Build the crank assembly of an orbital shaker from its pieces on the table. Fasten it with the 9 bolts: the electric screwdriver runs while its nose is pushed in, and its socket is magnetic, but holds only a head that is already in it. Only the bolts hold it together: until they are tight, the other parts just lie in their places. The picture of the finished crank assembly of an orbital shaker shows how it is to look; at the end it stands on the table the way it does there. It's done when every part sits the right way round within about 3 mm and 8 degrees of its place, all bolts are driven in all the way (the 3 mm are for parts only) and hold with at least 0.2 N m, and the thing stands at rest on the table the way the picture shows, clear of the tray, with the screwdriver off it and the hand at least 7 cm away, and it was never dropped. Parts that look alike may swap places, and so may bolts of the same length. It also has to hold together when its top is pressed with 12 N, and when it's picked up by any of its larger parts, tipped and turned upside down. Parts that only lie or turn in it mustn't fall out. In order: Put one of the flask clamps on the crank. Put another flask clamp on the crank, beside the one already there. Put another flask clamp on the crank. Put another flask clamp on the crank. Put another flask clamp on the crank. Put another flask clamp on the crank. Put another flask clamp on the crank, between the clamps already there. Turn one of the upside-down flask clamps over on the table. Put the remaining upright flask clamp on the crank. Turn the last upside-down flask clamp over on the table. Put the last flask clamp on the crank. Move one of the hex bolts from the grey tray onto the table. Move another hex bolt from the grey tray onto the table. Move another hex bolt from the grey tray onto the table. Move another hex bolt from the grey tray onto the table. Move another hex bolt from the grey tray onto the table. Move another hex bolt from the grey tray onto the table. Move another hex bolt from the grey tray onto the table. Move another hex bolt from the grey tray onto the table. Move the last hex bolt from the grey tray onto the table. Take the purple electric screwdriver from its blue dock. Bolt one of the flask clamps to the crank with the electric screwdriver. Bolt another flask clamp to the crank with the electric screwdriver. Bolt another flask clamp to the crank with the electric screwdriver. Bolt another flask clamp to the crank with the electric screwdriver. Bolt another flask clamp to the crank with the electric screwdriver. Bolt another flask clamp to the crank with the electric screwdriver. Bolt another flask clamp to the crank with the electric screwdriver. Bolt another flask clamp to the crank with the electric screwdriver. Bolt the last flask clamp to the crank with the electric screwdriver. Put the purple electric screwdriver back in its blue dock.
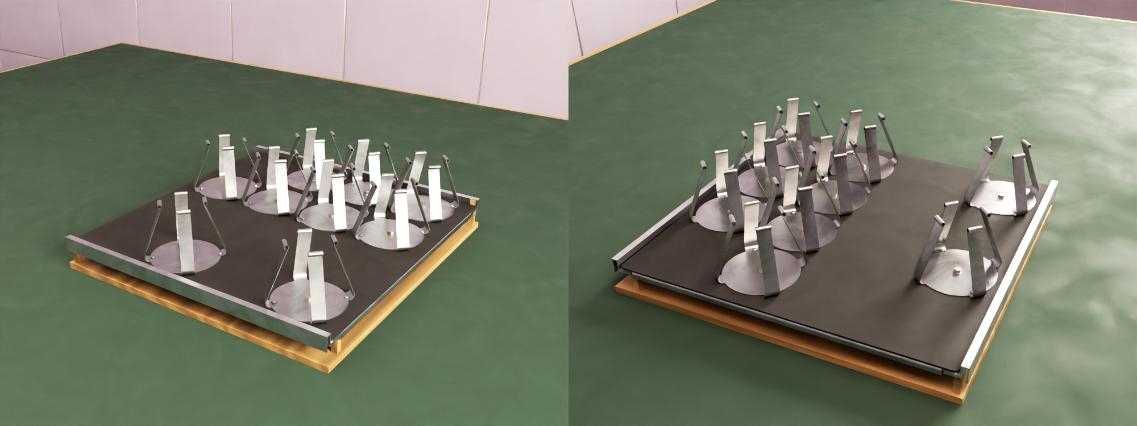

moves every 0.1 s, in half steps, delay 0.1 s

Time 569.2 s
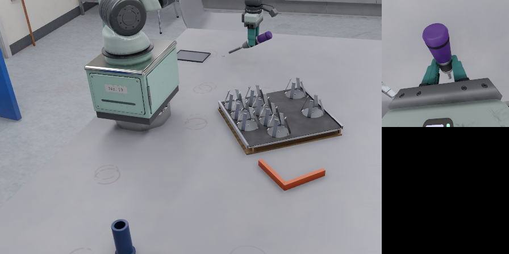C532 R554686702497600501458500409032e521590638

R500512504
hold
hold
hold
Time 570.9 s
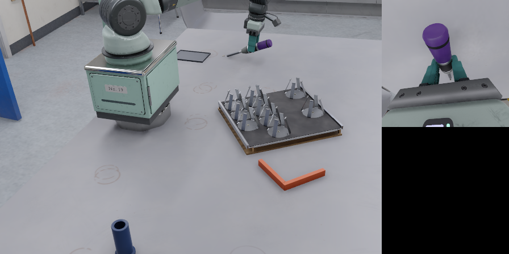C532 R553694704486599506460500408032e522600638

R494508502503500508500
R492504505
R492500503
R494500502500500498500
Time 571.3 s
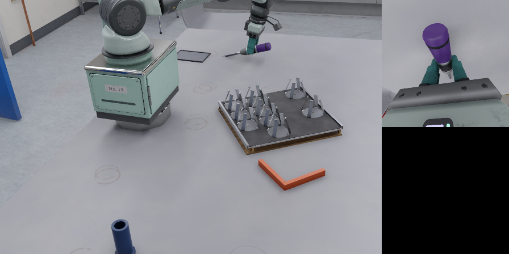C532 R552695705481598508460500408032e523604638

hold
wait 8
R502500500
R504500500
hold
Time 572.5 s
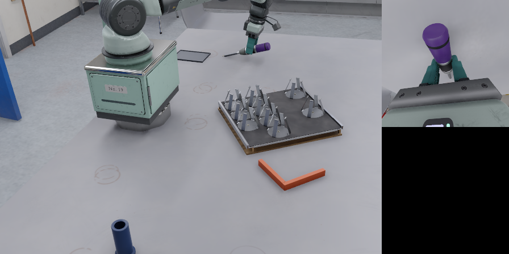C532 R551695705481598508460500408032e523604638

R502498502
R500498502
hold
R500500500
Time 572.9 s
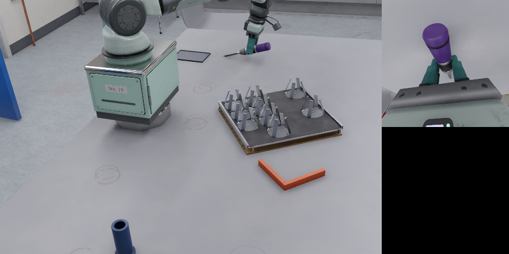C532 R551695706481598508460500408032e523604638

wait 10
R498500502
R496500502
R492500505
R488500505
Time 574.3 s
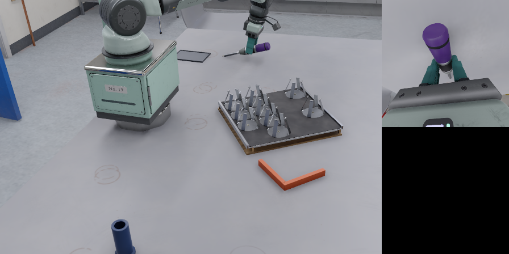C532 R551695706481598508460500408032e523603638

R483500509
R481500510
R481500510
R481498508
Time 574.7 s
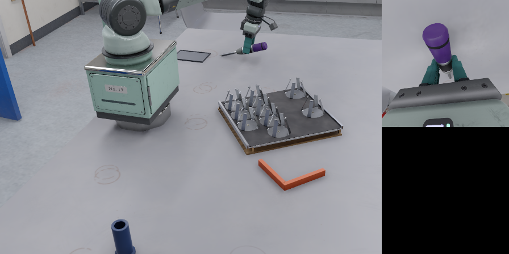C532 R547695707481598509460500408032e522602639

R479498510
R481498510
R481500510
R481500508
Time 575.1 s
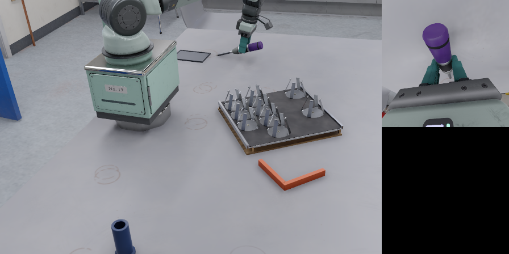C532 R544695709481598508460500408032e521600640

R481500508
R483498507
R485498507
R485498507
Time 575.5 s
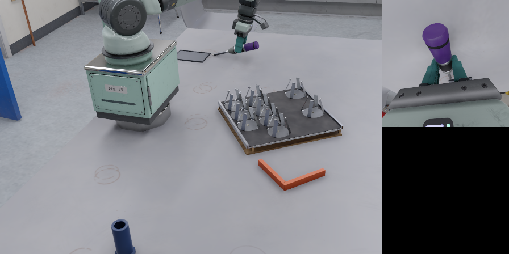C532 R539695711481598508460500408032e520598641

R490498507
R494498504
hold
hold
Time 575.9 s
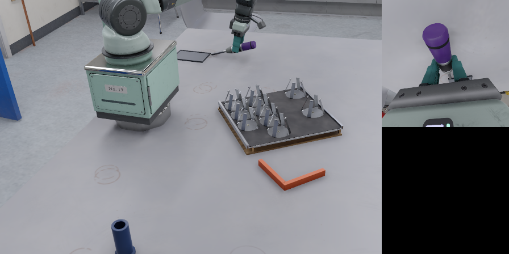C532 R537695712481598508460500408032e520598642

hold
hold
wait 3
R504494498500500498500
R510488495498500496500
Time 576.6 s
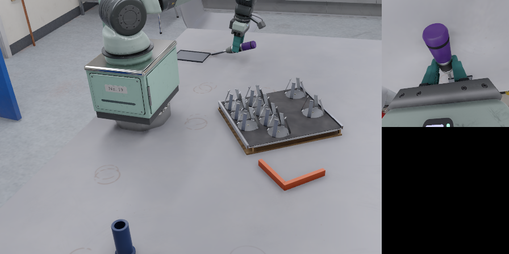C532 R537695712482598508460500408032e520598642

R514472495495500488500
R514460497490500479500
R514446497488500471500
R515442493486500469500
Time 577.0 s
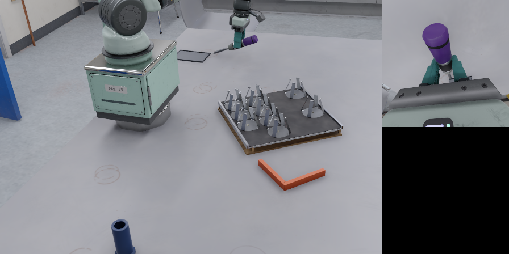C532 R540688711495600502460500408032e516589644

R512450495488500473500
R508466497490500481500
R504482498495500490500
hold
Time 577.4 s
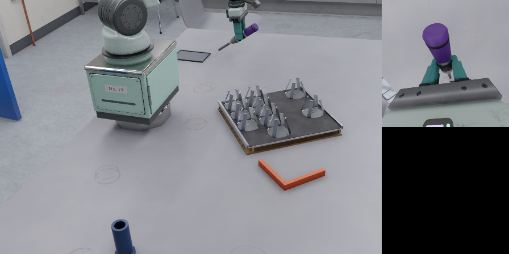C532 R542681710510599496460500408032e511580647

hold
hold
hold
hold
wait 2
